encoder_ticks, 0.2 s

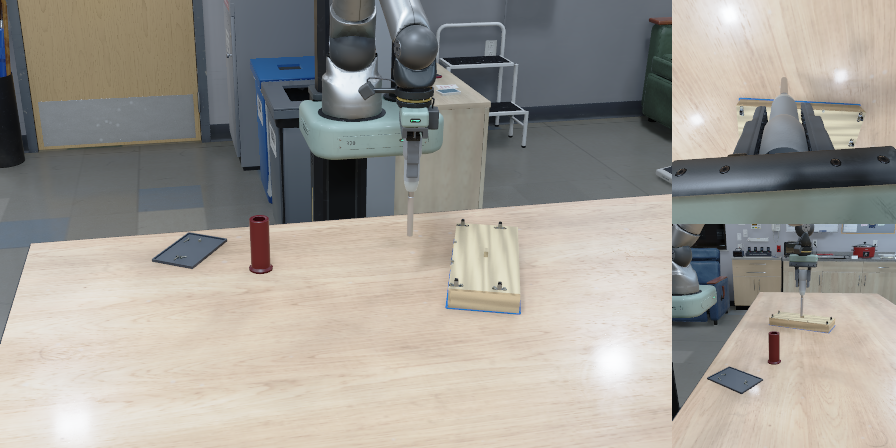R joints 10 31 13 100 -9 50 110, 565 4 233, -1 0 -100, -98 21 1, 35. Torso joints 563. Base. Camera 2040 -420 771, -90 17 -39, 19 98 0
2159,2405,2201,3180,1946,2623,3299,35,563,0,0,2048

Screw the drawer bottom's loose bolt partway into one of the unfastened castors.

2111,2432,2189,3148,1949,2626,3428,25,564,0,0,2048
